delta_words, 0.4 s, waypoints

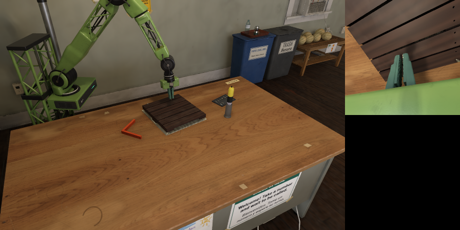R -13 795 1370, 9 99 -9, -91 4 -41, 6. Base. Camera 876, 0 56 83, 100 1 0

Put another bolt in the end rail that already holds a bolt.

R left 114 up 7 near 26 tipaway 17 cw 5 tipleft 6 close 1 B500500500
